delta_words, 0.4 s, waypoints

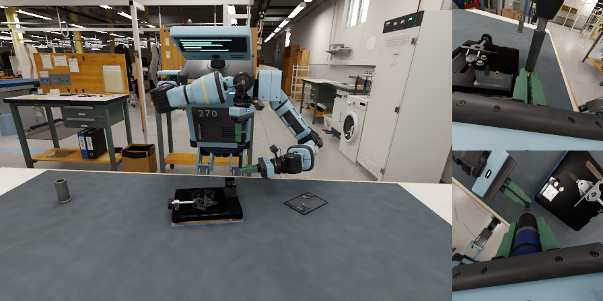R 61 271 920, 0 100 0, -56 0 -83, 31. L 69 410 920, -99 14 -2, -2 0 100, 4. Base. Camera 1271, 0 33 94, 100 -1 0

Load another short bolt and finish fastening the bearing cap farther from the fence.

R right 0 tipaway 0 close 31 L right 2 up 1 away 1 open 14 B500500500
